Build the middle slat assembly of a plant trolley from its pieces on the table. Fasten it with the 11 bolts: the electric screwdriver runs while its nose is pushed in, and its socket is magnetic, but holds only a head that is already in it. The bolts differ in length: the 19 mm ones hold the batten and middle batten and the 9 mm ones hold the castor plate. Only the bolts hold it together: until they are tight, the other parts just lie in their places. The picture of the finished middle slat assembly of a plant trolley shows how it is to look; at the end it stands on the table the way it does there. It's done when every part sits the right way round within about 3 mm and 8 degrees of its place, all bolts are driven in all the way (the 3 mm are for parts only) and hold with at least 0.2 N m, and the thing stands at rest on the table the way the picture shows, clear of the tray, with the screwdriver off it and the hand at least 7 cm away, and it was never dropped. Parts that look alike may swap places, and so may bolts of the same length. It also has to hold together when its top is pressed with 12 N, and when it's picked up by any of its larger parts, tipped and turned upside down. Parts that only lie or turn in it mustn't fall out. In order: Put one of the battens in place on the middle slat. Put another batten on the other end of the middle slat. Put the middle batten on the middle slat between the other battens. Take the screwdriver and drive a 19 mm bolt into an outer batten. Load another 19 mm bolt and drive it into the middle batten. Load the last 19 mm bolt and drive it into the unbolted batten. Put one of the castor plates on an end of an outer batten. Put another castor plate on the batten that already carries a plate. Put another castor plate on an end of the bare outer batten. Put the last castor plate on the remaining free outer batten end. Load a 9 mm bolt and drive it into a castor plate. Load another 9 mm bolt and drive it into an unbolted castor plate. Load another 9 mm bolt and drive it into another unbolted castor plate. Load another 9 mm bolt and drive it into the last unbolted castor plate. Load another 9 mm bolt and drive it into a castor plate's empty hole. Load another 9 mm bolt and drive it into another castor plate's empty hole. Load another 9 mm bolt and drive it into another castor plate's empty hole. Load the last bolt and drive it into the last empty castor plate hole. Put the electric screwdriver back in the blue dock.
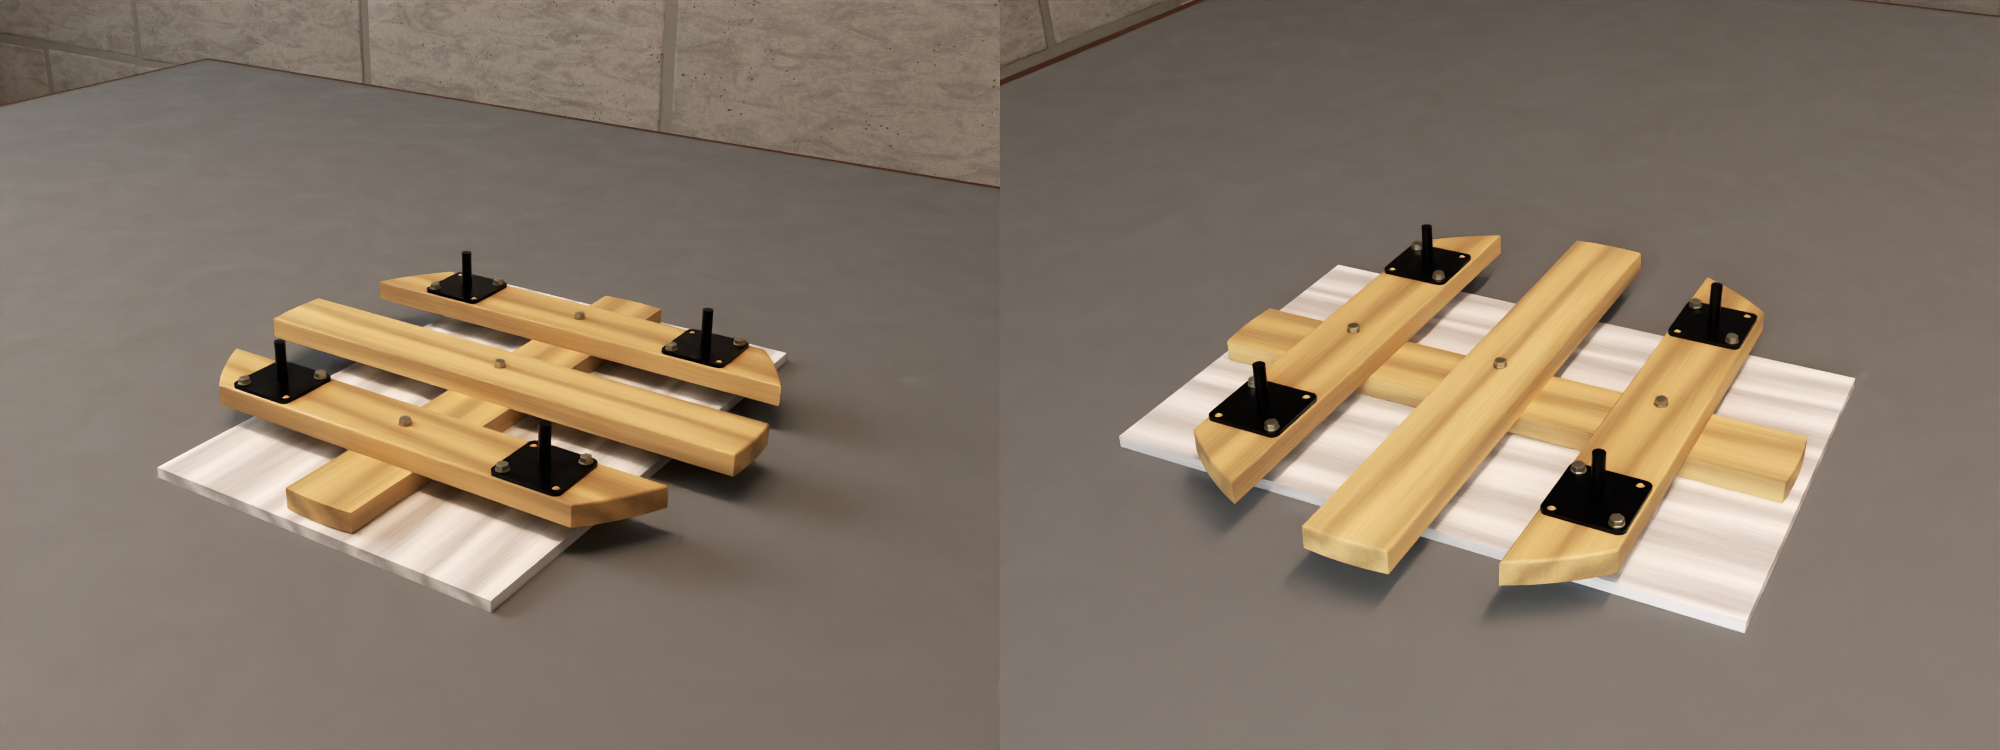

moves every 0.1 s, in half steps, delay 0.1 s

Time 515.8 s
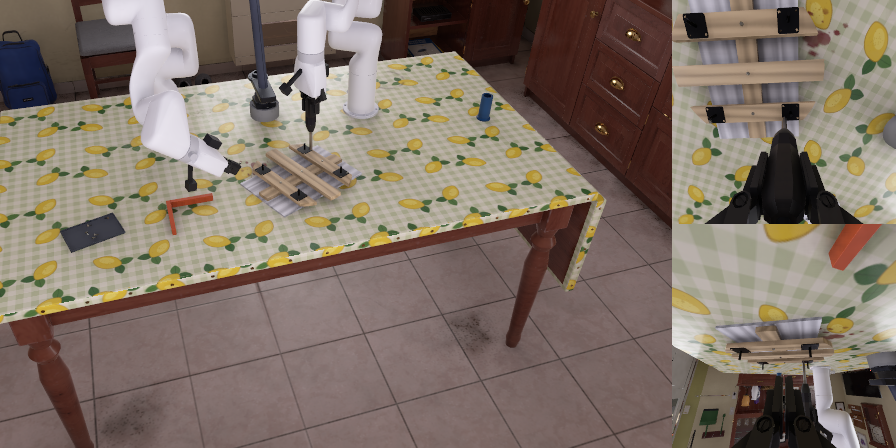C541 R437771624563566542445500583001e379664680 L488756681500600498435501576031e531662774

hold
hold
hold
hold
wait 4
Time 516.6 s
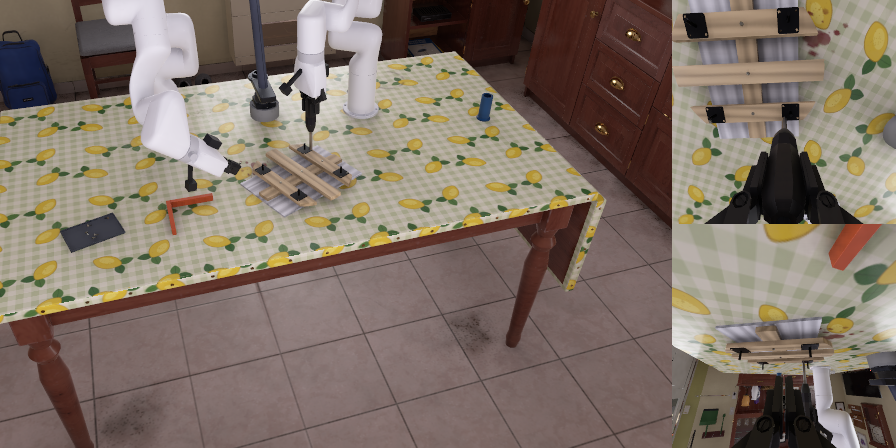C541 R437771624563566542445500583001e379664680 L488756681500600498435501576031e531662774

hold
hold
hold
hold
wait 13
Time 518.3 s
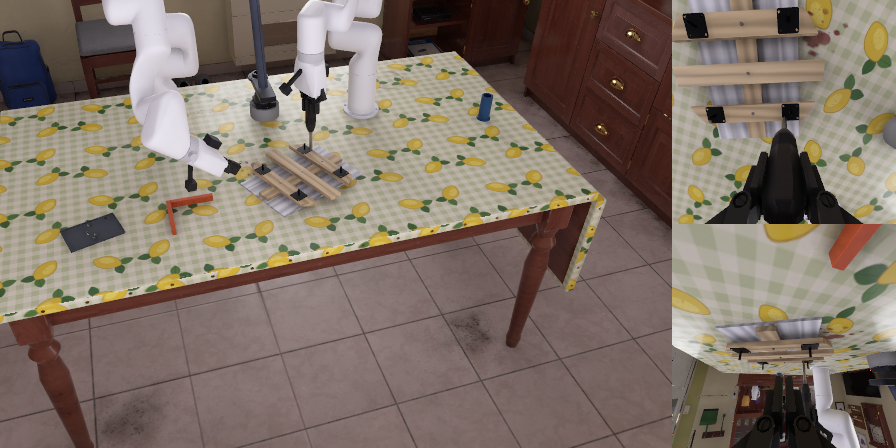C541 R437771624563566542445500583001e379664680 L488756681500600498435501576031e531662774

hold
hold
hold
hold
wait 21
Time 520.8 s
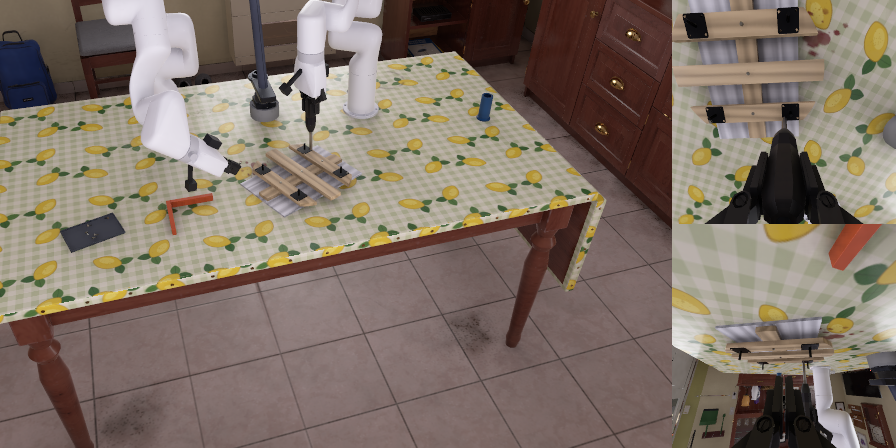C541 R437771624563566542445500583001e379664680 L488756681500600498435501576031e531662774

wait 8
L504508508497500501500
L510506516495500503500
L515504526490500505500
L521506532486500510500
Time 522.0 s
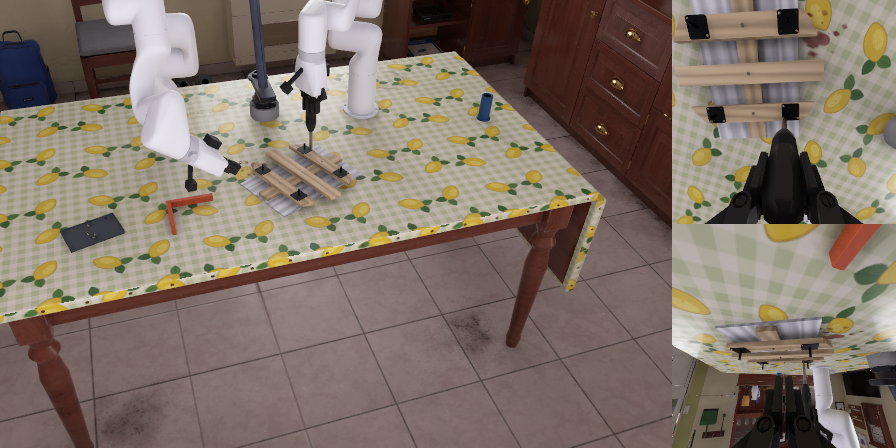C541 R437771624563566542445500583001e379664680 L489756682497600494435503576031e533664781

L522508536484500512500
L524512537484500512500
L520514536482500511500
L522514532483500514500
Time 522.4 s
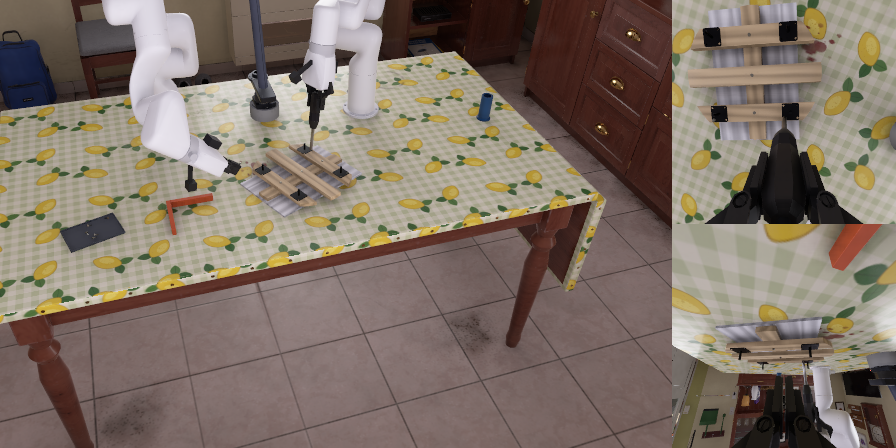C541 R436771624563566542445500583001e379664680 L492756687489597480434508575031e539671794

L517512526484500510500
L512508521487500508500
L507500513492500506500
L505486506
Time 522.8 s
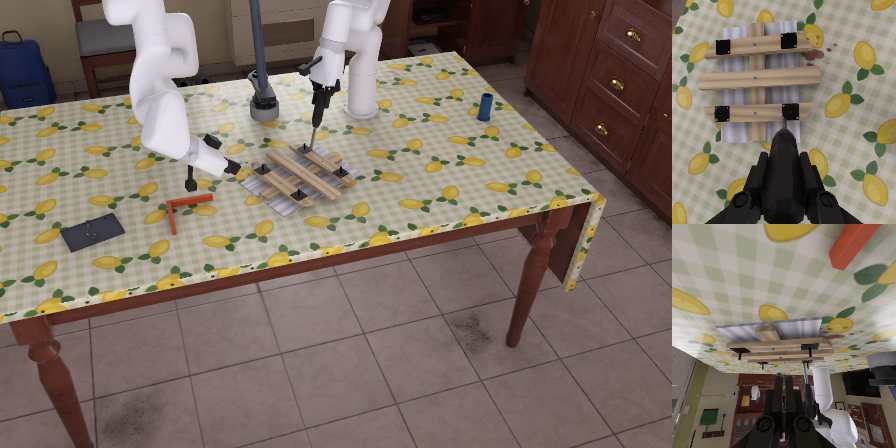C541 R437771624563566542445500583001e379664680 L496758693479592466433512574031e549688811

L497462495
L489436482
L476432461501500503500
L461444436503502503500
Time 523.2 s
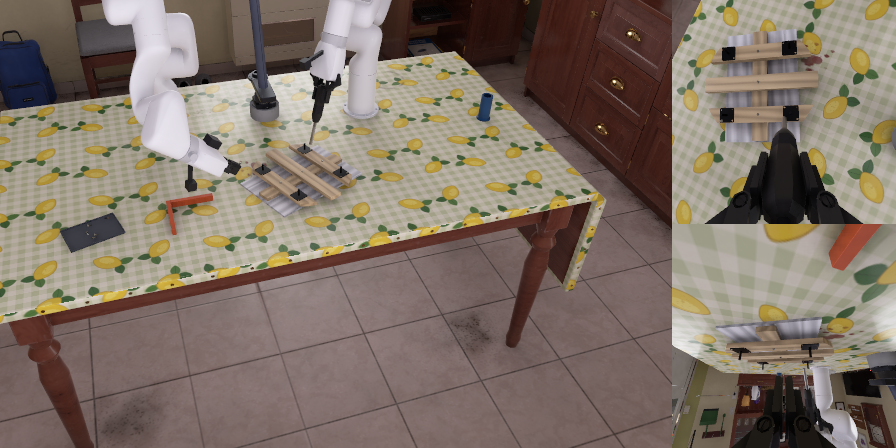C541 R437771624563566542445500583001e379664680 L495751692479592466433512574031e548687810

L451460416506502502500
L445464407505502504500
L444466405505502504500
L446468406503502503500
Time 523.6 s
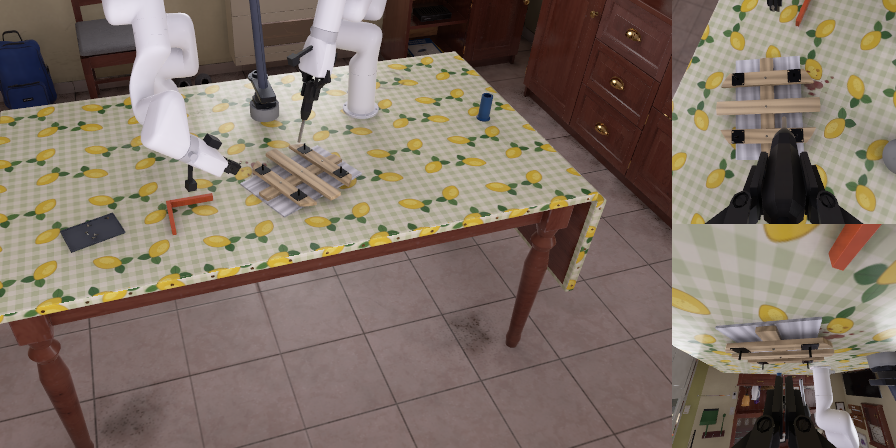C541 R437771624563566541445500583001e379664680 L486742676477593471434507575031e540670791

L444468405503502503500
L444468409505502504500
L445466407505502504500
L445466407503502503500
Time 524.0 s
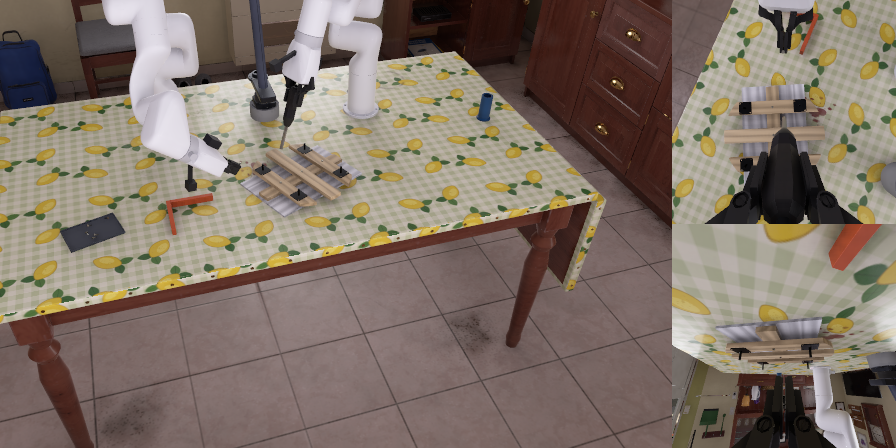C541 R436771624563566541445500583001e379664680 L475736657475594475435503576031e532661768

L444466405503502503500
L446466410505502504500
L449472415505502506500
L458488433
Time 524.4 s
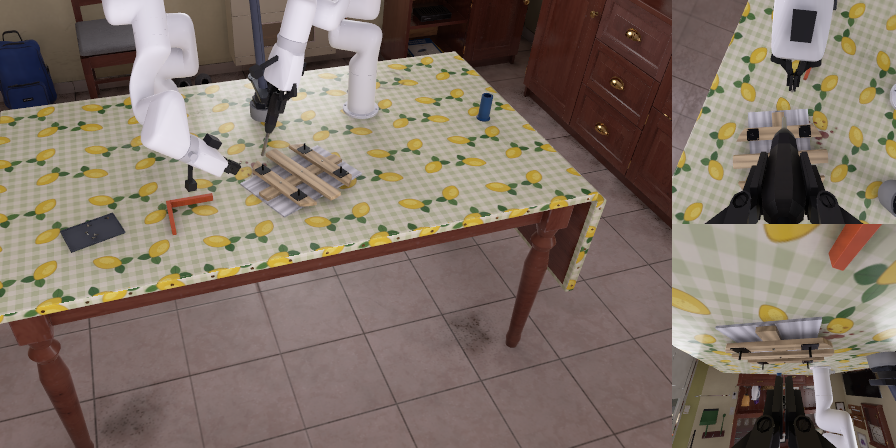C541 R436771624563566541445500583001e379664680 L462729636473594480436498577031e524661741

L467502452499502502500
L477510472
L489510488499500502500
L495508496
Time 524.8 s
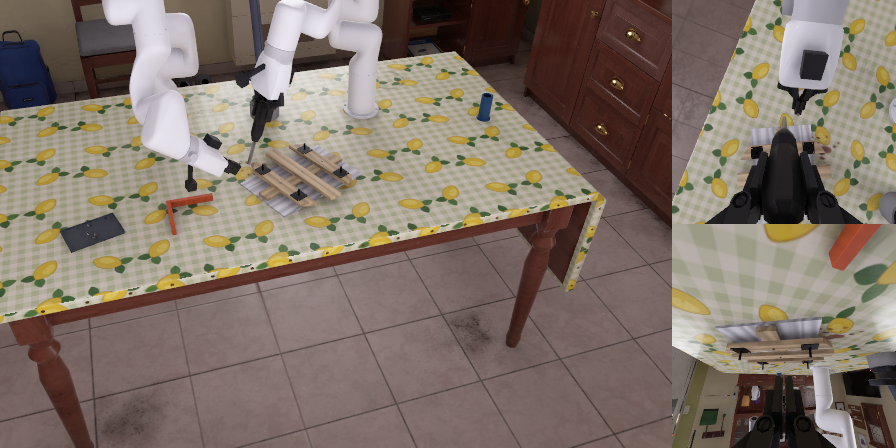C541 R437771624563566542445500583001e379664680 L457731627472594481437497578031e521663734

L498504499
hold
hold
L500498500
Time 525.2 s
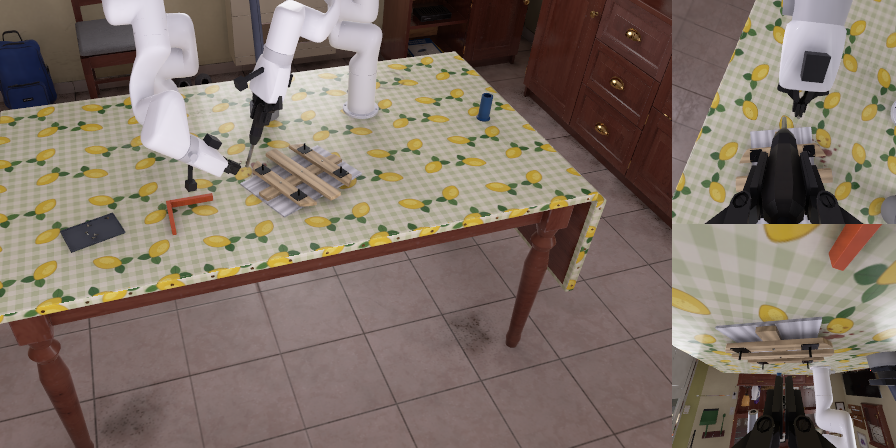C541 R437771624563566542445500583001e379664680 L456732627471594481437496578031e521663733

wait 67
R503500497500506500500
R509498490498512499500
R516498482495520496500
R520498477494528494500
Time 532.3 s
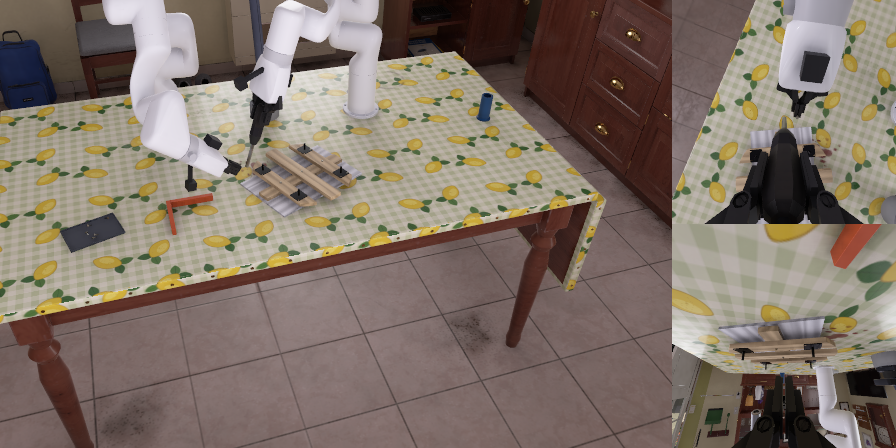C541 R438771623565566538449501586001e379664681 L456732627471594481437496578031e521663733

R515500479494528494500
R511498485495520494500
R507498492497512497500
R504498495498508499500
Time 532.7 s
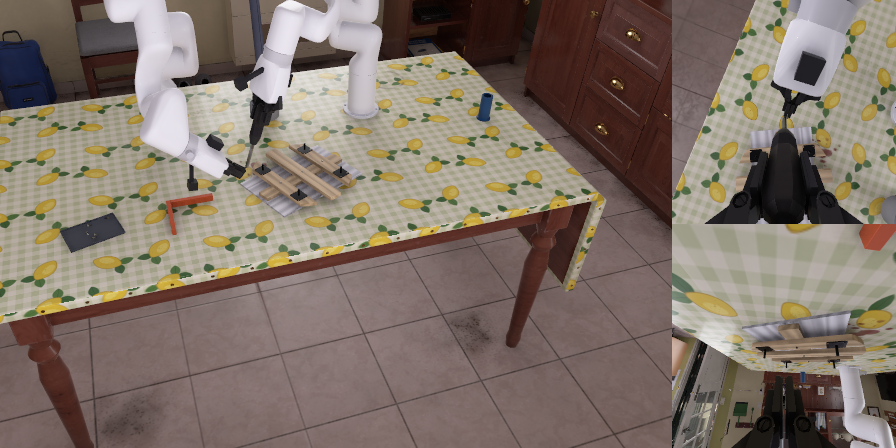C541 R441771619573564524464505593001e379663684 L456732627471594481437496578031e521663733

R503498499
R502496501
R502496501
R500494500
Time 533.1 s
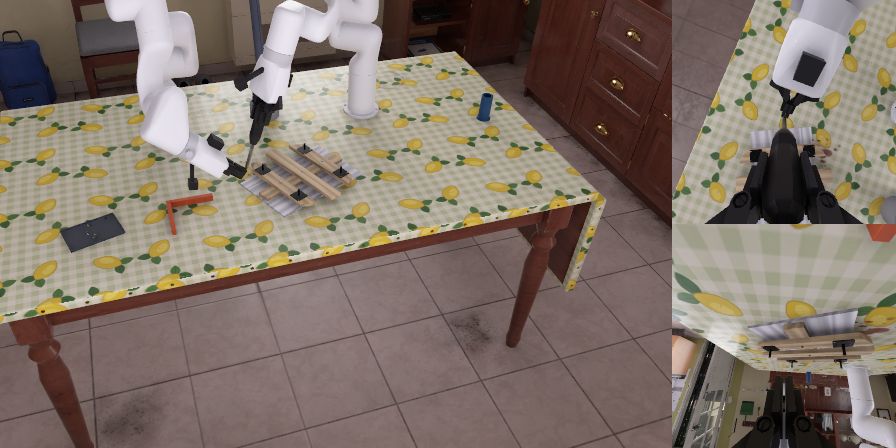C541 R441770619573565522466506594001e379662685 L456732627471594481437496578031e521663733

R500494500
R502494501
hold
hold
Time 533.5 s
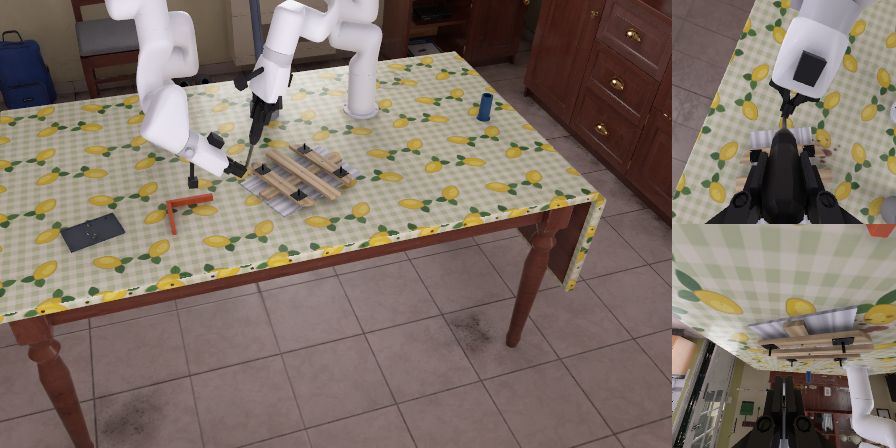C541 R441769619573565522466506594001e378662685 L456732627471594481437496578031e521663733

hold
R500498500
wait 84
R500498500501500498514
R500500500501500498503
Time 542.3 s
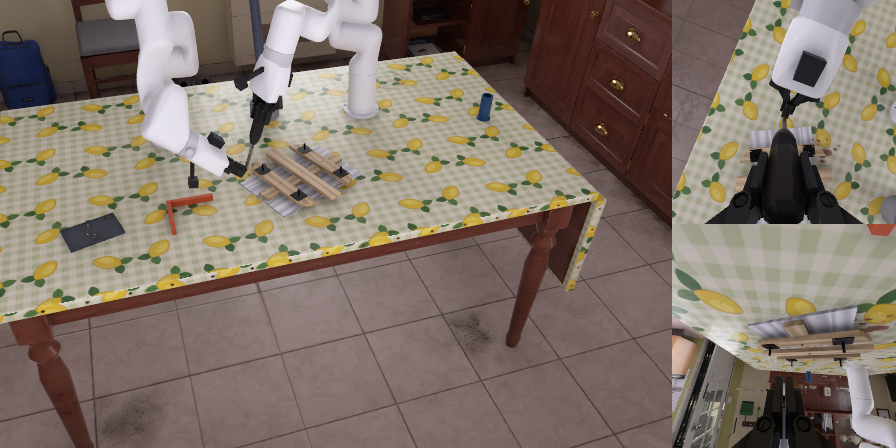C541 R441769619573565522466506594001e378662685 L456731627471594481437496578031e521663733

R500502500500500500500
R492502498
R480498496
R462496486496496501500
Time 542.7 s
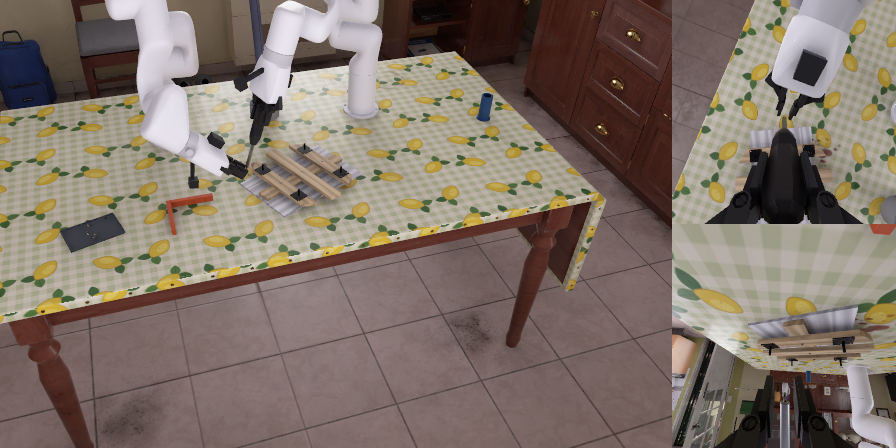C541 R441769619573564522466506594020e378662685 L456732627471594481437496578031e521663733

R447496481488490498500
R447500481480482498500 L507498498501500498500
R448508484475478499500 L516502497503500497500
R460508488473474498500 L536508492505500491500
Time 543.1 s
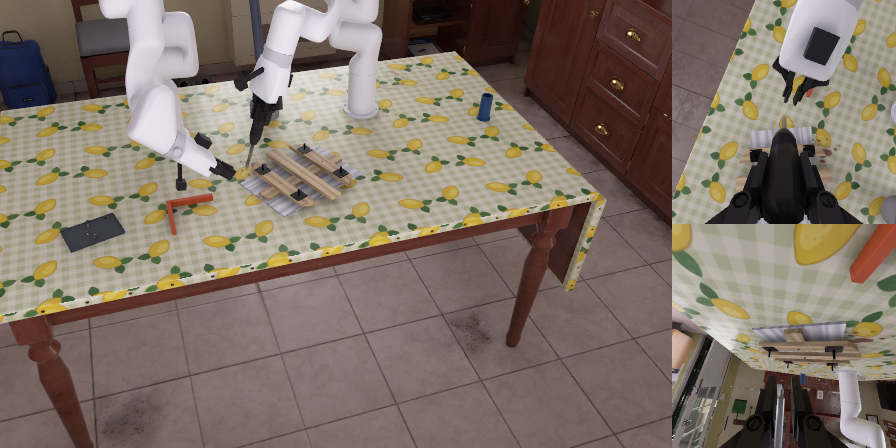C541 R431769615572566521459516590007e377662685 L457732627472594481437497578031e521663733

R460510487471474499500 L557518491509500486500
R462506486471474499500 L575522488513500479500
R466504487473472500500 L588526486516500476500
R467504485473472500500 L591532484517500474500
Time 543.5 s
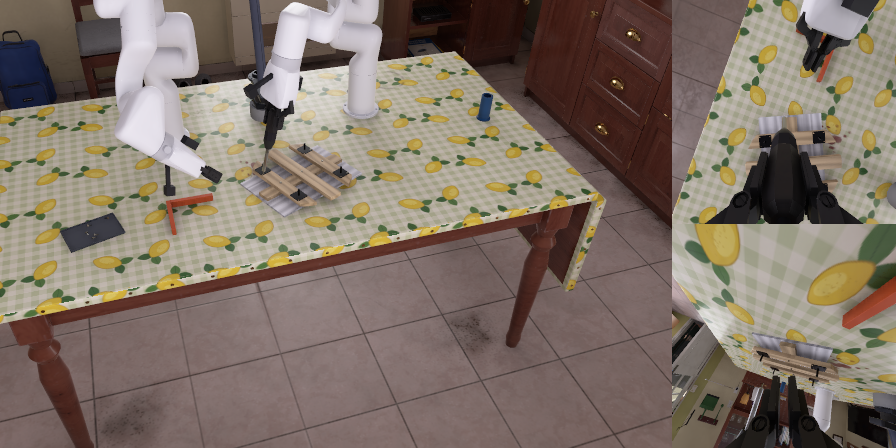C541 R423770613569570521443533575008e376663684 L469736625483598488437498577031e521665729

R469506484473472500500 L588538486513500477500
R467508485473472500500 L566548491512500483500
R465508485473472500500 L537552495507500490500
R462508486473470498500 L511544499
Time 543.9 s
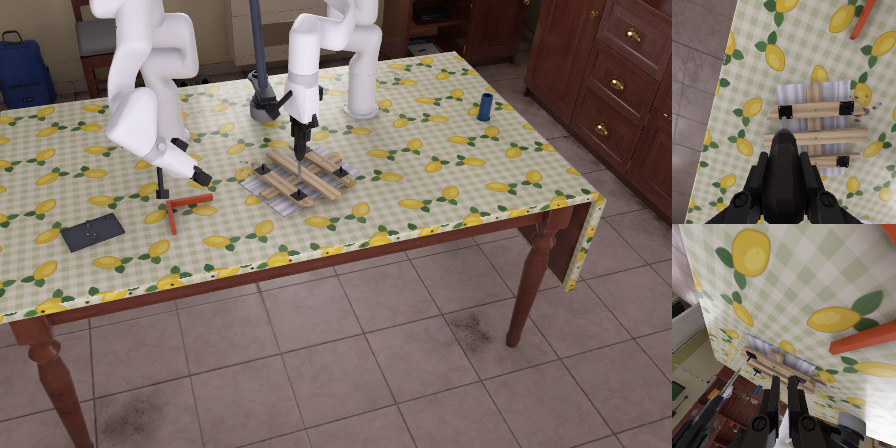C541 R416772610565574520430547554008e375663683 L485744622497600498436500577031e521667723

R464508489475470499500 L504532501
R464506489475470500500 L503518499
R464508487475470500500 L502510501
R464510487475470499500 L500506500
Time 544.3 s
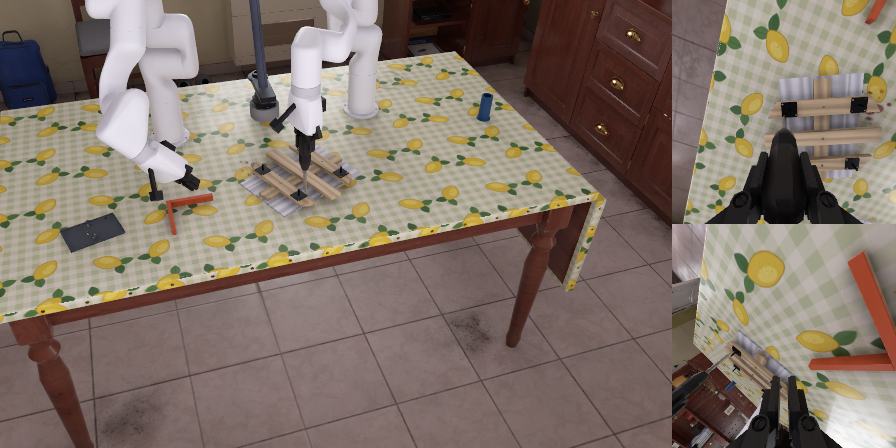C541 R409773608561576520422554532008e374663681 L486750622498600498437500577031e521668722

R462508486475470499500 L500500500
R462506486475470500500
R466508487477470501500
R468508490479468500500
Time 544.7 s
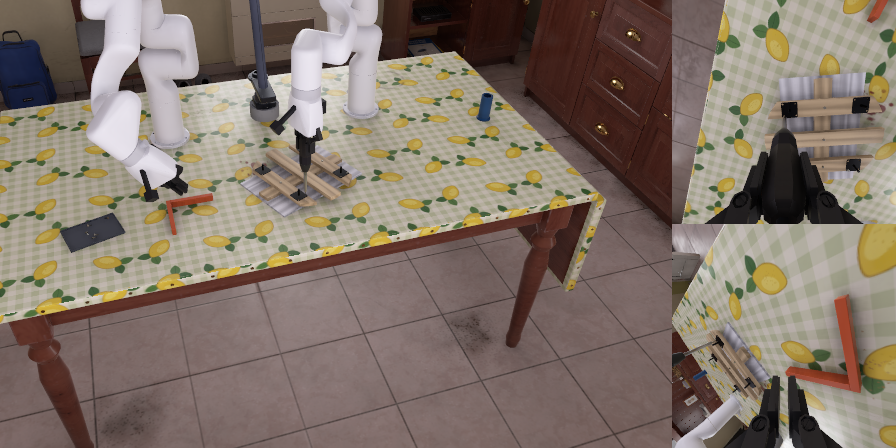C541 R402775605558580519419558505008e373664680 L486751622498600498437500577031e521668722

R466506489479468500500
R464506489477468499500
R466504487477468499500
R464504487477466501500
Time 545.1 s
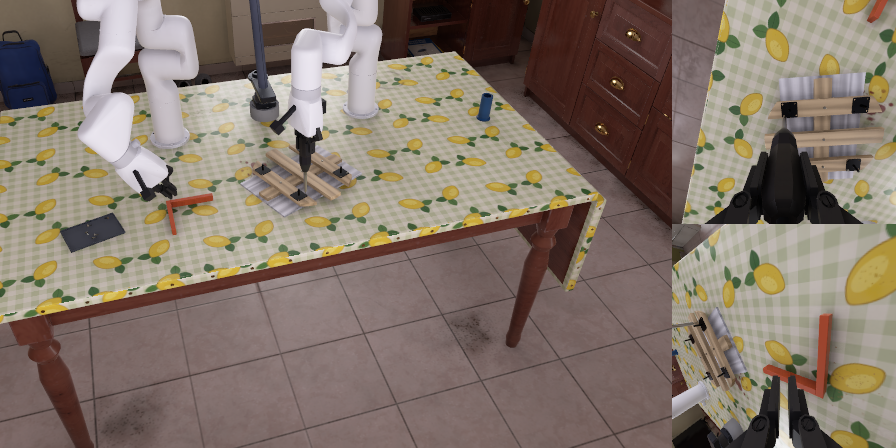C541 R394776602553583518422556473008e372665677 L486751622498600498437500577031e521668722

R465504485479468502500
R467508485481468500500
R467508485481466500500
R466506487479466500500
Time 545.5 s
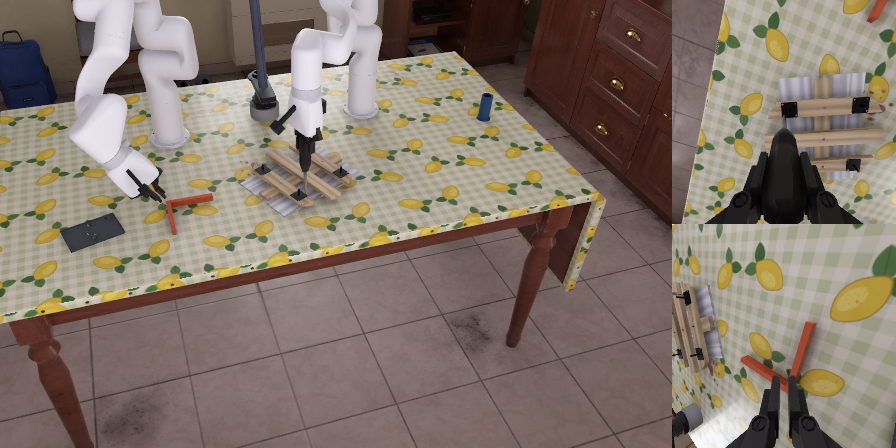C541 R387777600549585518429551451008e371665676 L486751622498600498437500577031e521668722

R466506487479466500500
R464506489481466500500
R466506487481466500500
R462506486480466502500
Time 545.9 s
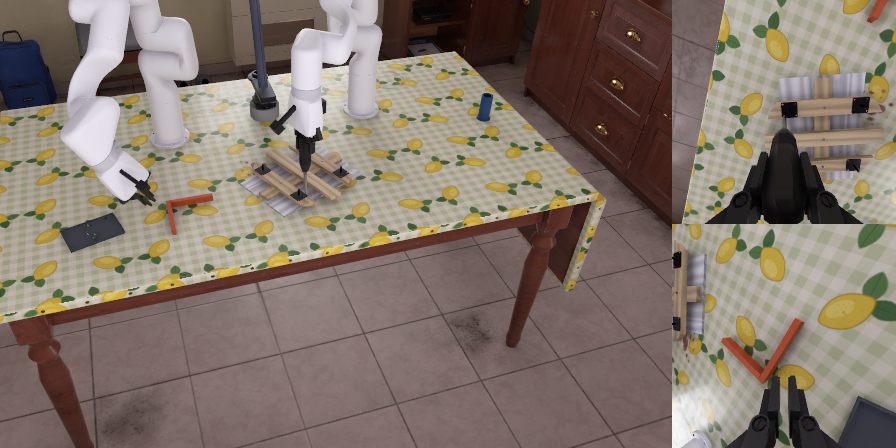C541 R379779597545588517447541426008e370666674 L486751622498600498437500577031e521668722

R465508485482466503500
R467508485483466501500
R466510487483464501500
R464508489483464501500
